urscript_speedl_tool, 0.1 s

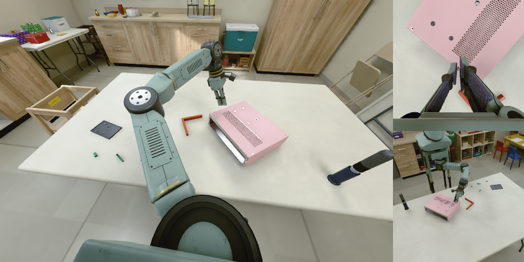R 138 419 573, 32 94 -10, -41 4 -91, 5. Base. Camera 573, 0 75 66, 100 0 0

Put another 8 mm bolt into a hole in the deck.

speedl(in_tool([0.160, -0.069, 0.050, -0.26, -0.77, 0.51]), a=5)
rq_move(255)
set_base([0.000, 0.000, 0.00])
